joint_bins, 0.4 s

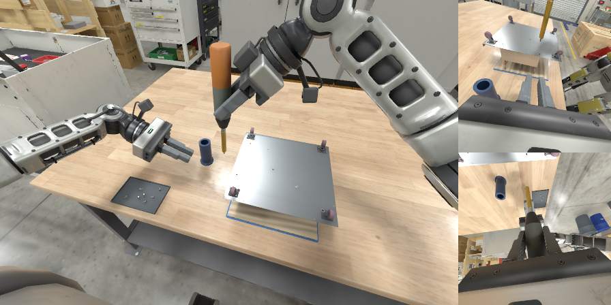R joints 74 7 -54 88 90 -84 -26, 421 119 306, -12 66 -74, -99 -17 0, 34. L joints 30 63 -40 90 -46 71 -90, 418 222 141, 2 -92 -40, -100 -1 -2, 13. Torso joints 391. Base. Head 16 46. Camera 118 22 505, 67 19 -72, 27 -96 0

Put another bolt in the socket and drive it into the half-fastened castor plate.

106 181 146 183 140 120 136 0 138 148 115 152 82 125 150 31 128 128 128 128 128 128
